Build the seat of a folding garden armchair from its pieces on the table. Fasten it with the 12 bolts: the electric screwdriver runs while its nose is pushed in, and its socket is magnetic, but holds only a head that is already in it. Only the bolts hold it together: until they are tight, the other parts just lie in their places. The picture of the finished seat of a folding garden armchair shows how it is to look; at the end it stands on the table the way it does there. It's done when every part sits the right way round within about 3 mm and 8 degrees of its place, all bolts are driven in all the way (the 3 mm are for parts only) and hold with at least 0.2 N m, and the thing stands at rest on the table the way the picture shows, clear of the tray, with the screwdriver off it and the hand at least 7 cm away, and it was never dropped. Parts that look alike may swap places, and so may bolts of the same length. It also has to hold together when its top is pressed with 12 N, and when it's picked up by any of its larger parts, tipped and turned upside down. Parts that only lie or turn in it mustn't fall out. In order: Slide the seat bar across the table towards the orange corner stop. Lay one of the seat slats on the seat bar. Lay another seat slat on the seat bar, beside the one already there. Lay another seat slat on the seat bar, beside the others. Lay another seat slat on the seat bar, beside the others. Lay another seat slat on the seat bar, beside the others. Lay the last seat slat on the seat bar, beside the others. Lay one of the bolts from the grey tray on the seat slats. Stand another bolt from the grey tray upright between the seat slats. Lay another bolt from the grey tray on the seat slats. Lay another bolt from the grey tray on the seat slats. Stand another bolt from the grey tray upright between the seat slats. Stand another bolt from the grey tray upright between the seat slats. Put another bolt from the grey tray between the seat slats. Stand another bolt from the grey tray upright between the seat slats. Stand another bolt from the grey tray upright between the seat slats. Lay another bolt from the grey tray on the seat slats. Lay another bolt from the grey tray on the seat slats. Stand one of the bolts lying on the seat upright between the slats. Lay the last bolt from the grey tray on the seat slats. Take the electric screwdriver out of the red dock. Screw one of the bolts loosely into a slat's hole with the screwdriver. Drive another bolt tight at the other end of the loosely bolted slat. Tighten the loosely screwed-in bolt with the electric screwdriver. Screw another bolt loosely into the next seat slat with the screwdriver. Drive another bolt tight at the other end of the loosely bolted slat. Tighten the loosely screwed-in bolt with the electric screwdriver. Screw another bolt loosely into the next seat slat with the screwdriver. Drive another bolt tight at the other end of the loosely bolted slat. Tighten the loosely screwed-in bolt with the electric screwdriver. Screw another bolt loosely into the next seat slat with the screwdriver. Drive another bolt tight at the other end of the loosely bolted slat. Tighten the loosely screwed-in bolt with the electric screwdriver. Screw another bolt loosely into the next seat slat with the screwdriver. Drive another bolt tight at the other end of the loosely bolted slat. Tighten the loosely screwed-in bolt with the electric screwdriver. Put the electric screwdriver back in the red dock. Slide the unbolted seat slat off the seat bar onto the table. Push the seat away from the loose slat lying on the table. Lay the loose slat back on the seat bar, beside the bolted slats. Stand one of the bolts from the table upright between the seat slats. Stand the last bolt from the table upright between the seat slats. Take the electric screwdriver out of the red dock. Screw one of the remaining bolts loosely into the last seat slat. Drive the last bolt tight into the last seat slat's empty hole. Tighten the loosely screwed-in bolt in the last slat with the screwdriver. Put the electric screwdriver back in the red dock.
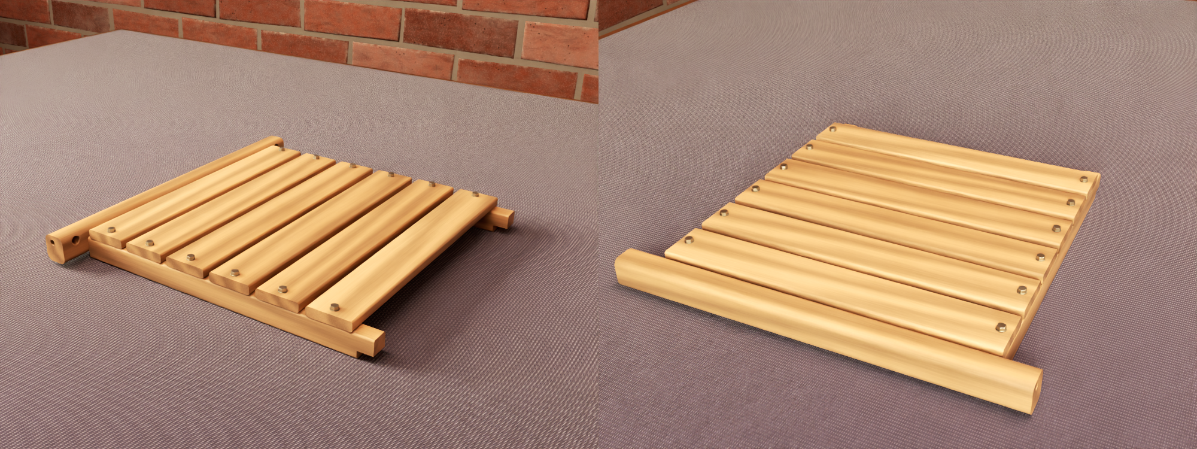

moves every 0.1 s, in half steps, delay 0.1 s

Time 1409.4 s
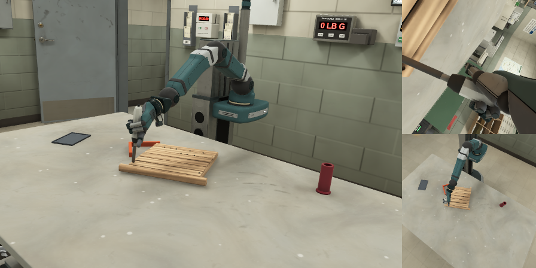C517 R444586530410530469535510407000t565596579i521532568m504534561e523526640

R530510466530482516500
R528512468530482516500
R526516468530482514500
R522512472528484510500
